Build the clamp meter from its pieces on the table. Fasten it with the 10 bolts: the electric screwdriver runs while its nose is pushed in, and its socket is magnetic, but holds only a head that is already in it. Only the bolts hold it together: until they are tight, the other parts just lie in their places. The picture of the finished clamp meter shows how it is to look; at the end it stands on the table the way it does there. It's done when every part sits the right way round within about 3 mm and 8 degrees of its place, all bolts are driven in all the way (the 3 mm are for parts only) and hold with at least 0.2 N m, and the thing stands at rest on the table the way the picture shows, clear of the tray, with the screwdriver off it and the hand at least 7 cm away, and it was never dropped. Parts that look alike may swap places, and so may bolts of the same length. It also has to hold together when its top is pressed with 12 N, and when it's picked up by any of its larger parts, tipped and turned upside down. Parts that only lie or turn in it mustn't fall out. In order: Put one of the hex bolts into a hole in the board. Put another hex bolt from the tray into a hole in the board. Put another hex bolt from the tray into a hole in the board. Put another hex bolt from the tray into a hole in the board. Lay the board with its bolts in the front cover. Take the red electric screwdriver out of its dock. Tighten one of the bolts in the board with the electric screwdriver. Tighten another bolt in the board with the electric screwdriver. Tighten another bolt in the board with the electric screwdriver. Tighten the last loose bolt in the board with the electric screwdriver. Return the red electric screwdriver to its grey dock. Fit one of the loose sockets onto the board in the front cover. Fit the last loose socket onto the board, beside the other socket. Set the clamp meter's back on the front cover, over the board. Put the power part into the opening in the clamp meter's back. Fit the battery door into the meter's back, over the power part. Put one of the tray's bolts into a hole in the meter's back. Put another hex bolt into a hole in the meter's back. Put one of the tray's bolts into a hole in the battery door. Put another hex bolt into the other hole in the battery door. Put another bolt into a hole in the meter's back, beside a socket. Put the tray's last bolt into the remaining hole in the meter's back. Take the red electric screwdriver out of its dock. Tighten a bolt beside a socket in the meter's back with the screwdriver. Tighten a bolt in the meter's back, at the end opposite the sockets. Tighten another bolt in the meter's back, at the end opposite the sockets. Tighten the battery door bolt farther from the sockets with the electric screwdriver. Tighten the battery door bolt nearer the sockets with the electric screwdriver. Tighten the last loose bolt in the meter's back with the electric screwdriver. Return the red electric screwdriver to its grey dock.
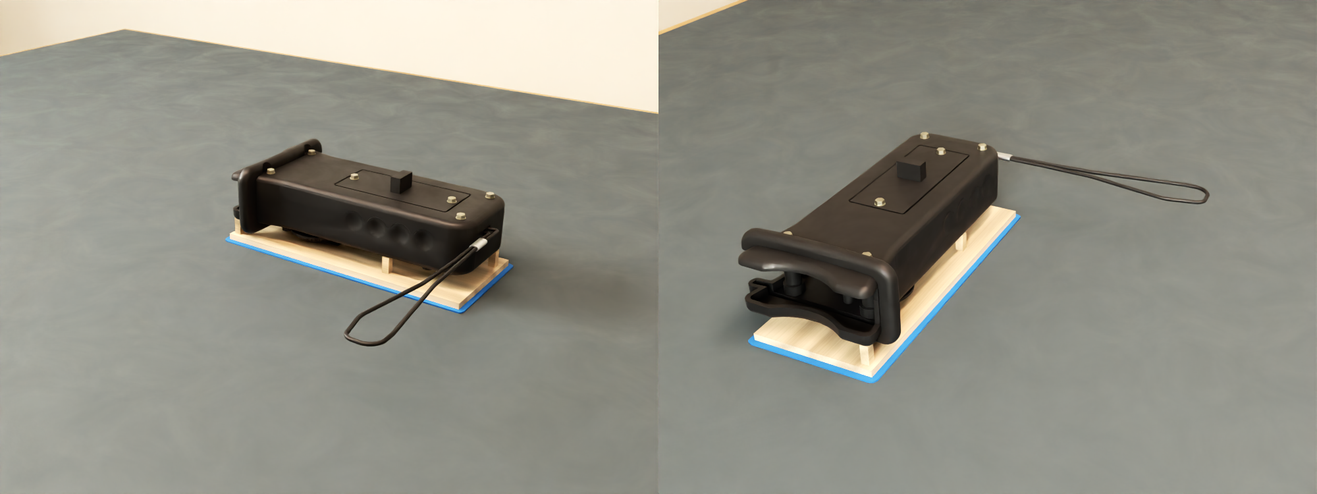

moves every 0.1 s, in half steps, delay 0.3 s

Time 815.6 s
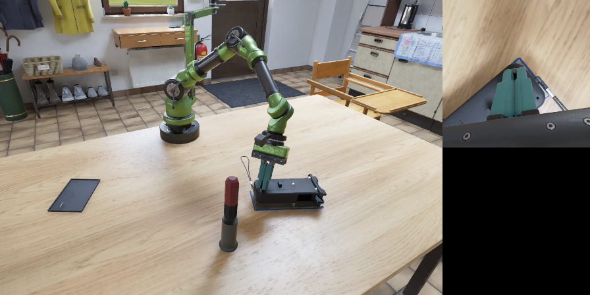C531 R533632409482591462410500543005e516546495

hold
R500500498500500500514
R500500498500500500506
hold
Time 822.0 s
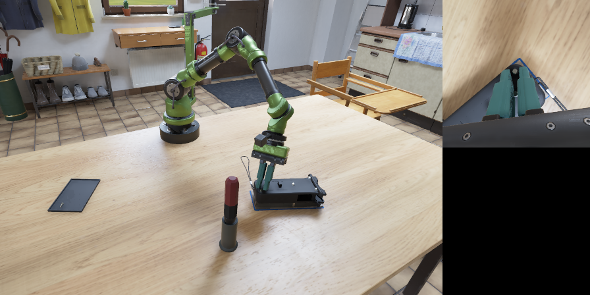C531 R533632408482591462410500543011e516546495

hold
hold
hold
hold
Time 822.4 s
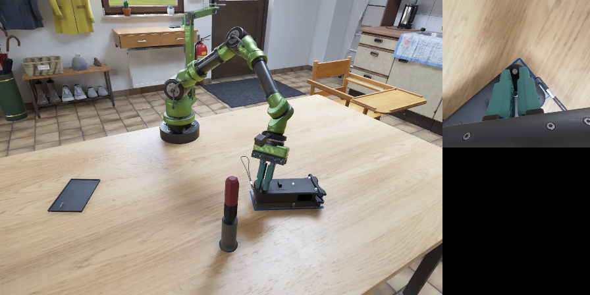C531 R533632408482591462410500543011e516546495

hold
hold
hold
hold
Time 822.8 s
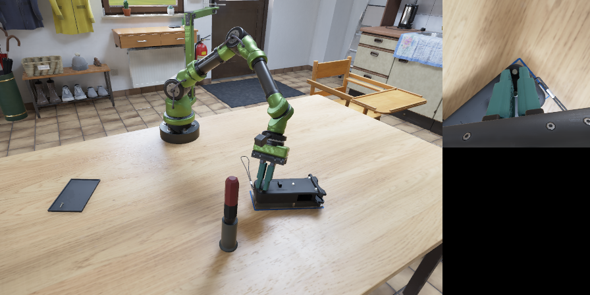C531 R533632408482591462410500543011e516546495

hold
hold
hold
hold
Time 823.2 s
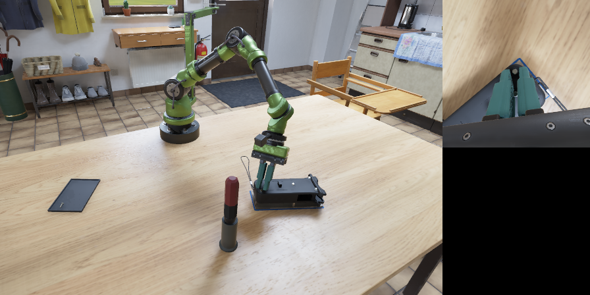C531 R533632408482591462410500543011e516546495

hold
hold
hold
hold
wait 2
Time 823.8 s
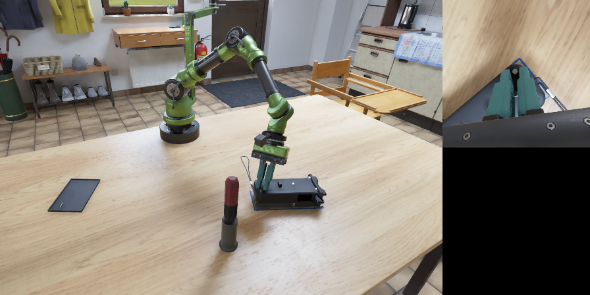C531 R533632408482591462410500543011e516546495

hold
hold
hold
hold
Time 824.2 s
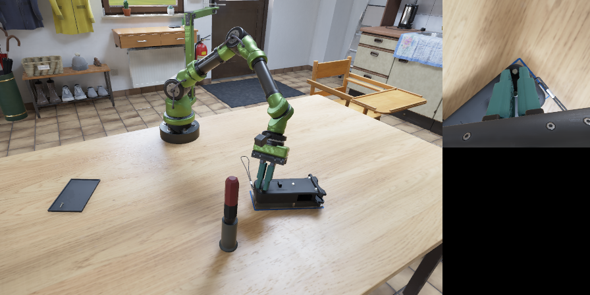C531 R533632408482591462410500543011e516546495

hold
hold
hold
hold
hold
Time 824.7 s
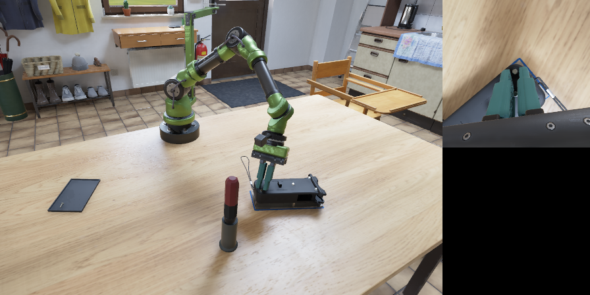C531 R533632408482591462410500543011e516546495

hold
hold
hold
hold
hold
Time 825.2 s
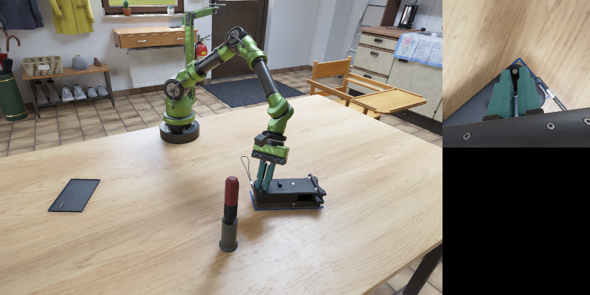C531 R533632408482591462410500543011e516546495

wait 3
R500498500
R500486500
R496472501500502498504
R483464505498512490500
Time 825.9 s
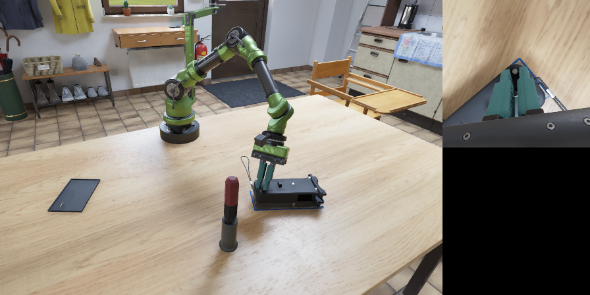C531 R533632408482591462410500543011e516546495

R465460510499524482500
R449464512502534475500e462458516
R437468514501540469504
R434468518503544465497
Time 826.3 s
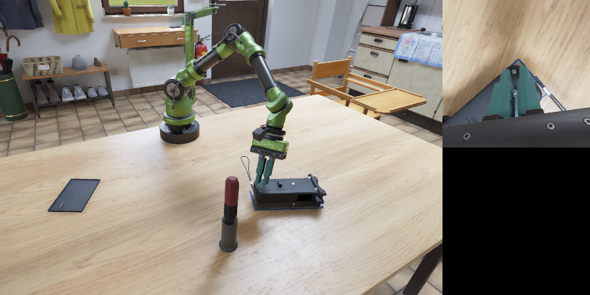C531 R530626409485591462413505548011e511540497

R432468521505546465500
R431466523509546466500
R427464524511546466500
R425466524513546468500e433466513
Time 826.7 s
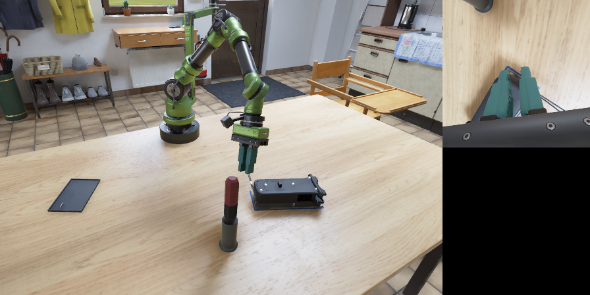C531 R519619412495594466432521570015e502532500

R425466524518546471500
R423464528520548473500
R420464531523548476500
R420464531525548480500
